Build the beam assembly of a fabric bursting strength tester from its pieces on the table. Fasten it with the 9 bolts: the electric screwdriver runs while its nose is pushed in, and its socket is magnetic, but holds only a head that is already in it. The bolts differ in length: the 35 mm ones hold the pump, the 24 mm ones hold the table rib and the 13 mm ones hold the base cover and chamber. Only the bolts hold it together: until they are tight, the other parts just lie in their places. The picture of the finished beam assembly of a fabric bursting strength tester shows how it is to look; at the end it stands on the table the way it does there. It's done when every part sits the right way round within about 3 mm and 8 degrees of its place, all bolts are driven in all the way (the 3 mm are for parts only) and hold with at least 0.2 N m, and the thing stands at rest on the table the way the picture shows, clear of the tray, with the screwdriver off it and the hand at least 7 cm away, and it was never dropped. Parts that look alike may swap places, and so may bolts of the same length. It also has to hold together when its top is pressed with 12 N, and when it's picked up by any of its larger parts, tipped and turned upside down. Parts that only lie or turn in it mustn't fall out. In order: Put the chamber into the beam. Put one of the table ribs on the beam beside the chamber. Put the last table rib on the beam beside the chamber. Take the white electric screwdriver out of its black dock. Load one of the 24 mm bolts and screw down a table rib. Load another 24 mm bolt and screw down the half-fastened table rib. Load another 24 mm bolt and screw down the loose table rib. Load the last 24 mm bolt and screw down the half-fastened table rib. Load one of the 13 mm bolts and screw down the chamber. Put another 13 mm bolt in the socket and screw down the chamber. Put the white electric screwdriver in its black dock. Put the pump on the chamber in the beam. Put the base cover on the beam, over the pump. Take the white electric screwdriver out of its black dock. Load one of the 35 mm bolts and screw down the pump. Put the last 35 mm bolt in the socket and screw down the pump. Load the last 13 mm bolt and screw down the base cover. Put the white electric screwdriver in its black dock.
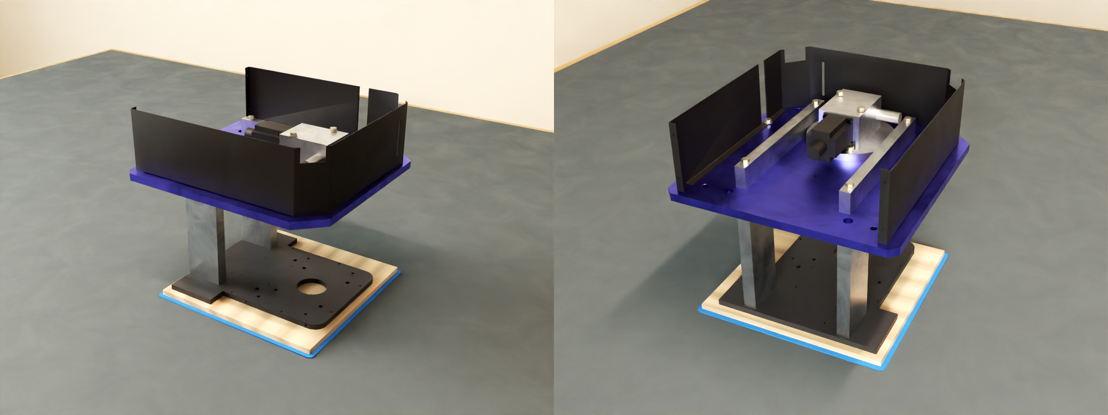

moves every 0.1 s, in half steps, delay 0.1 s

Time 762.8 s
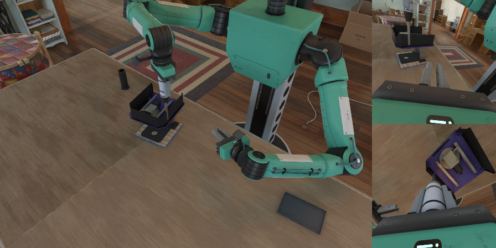C545 R477654447500600499452501588037e444609534 L525678420452516586587500549012e639693395

R500508500
hold
R501506502
R499506503
hold
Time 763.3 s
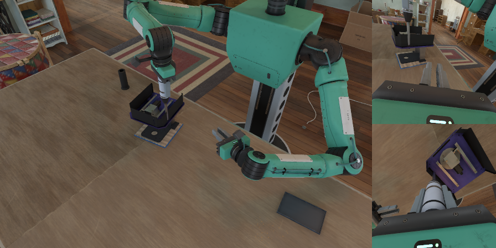C545 R477655447500600499452501588037e444609534 L525678420452516586587500549012e639693395

R501506502
hold
hold
hold
hold
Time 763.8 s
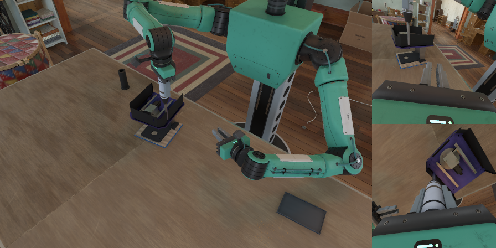C545 R477655447500600499452501588037e444609534 L525678420452516586587500549012e639693395

hold
R504506502
hold
hold
hold
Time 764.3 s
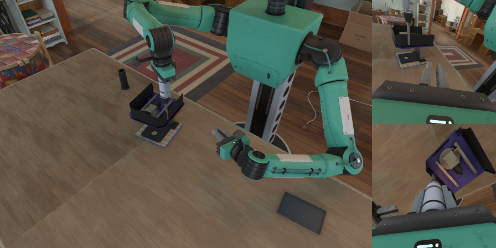C545 R478655447500600500452500588037e444609534 L525678420452516586587500549012e639693395

R501506502
hold
R500506500
hold
hold
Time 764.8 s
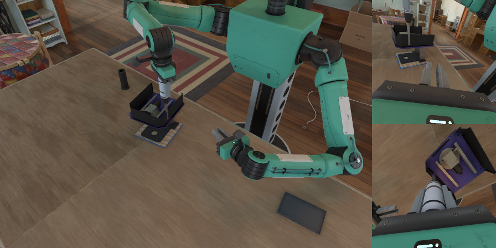C545 R477655447500600500452500588037e444609534 L525678420452516586587500549012e639693395

hold
R503506501
hold
hold
R500506500499500498500
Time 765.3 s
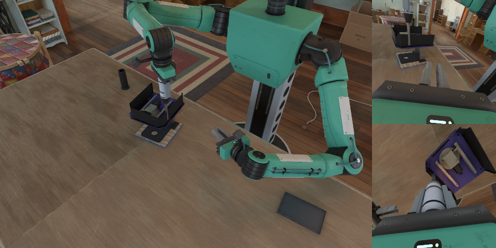C545 R477655447500600500452500588037e444609534 L525678420452516586587500549012e639693395

hold
hold
hold
hold
hold
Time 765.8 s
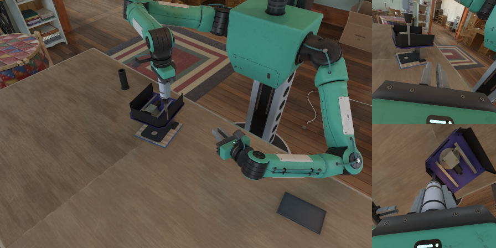C545 R477655447500600500452500588037e444609533 L525678420452516586587500549012e639693395

hold
hold
hold
R503506501
hold
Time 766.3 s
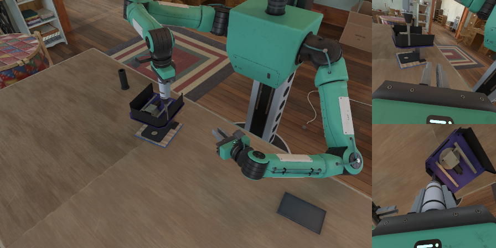C545 R477656447500600500452500588037e444609533 L525678420452516586587500549012e639693395

R501508502
hold
hold
hold
R503508501
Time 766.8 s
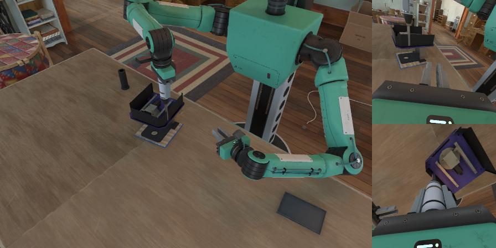C545 R477656447500600500452500587037e444609534 L525678420452516586587500549012e639693395

hold
hold
R500508500
hold
hold
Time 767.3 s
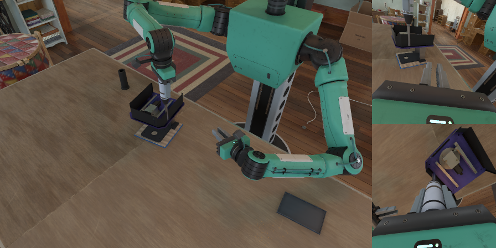C545 R477656447500600500452500587037e444610534 L525678420452516586587500549012e639693395

R503508501
hold
hold
hold
R500508500
